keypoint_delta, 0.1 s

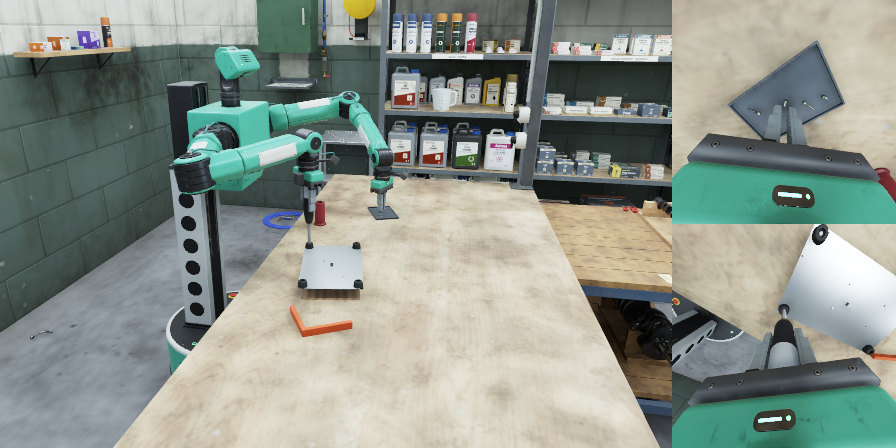R -87 536 1616, -1 100 0, 57 1 -82, 31. L 187 695 2079, 0 100 0, -56 0 -83, 9. Base. Camera 720, 0 35 94, 100 0 0

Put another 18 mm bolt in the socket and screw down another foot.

R500504500506500490494499507 L500500499498500497503500505 B500500500
